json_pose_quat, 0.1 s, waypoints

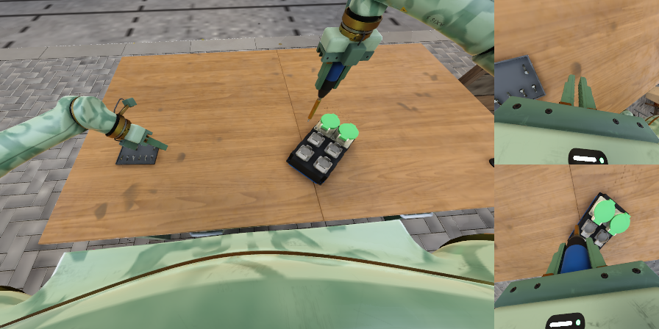R 521 -260 264, 2 2 -100, 0 -100 -2, 36. L 485 262 79, 7 -47 -88, -51 -78 38, 9. Base. Camera 141 -6 563, 45 -4 -89, -9 -100 0
{"right": {"position": [0.521, -0.260, 0.264], "rotation": [0.010, -1.000, -0.001, -0.010], "gripper": 0.036}, "left": {"position": [0.485, 0.262, 0.079], "rotation": [0.227, 0.937, -0.246, 0.099], "gripper": 0.009}, "base": [0.000, 0.000, 0.000]}

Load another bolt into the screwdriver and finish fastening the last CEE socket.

{"right": {"position": [0.532, -0.361, 0.254], "rotation": [-0.007, -1.000, 0.000, -0.008], "gripper": 0.026}, "left": {"position": [0.482, 0.332, 0.069], "rotation": [0.068, 0.995, -0.076, 0.017], "gripper": 0.010}, "base": [0.000, 0.001, 0.000]}
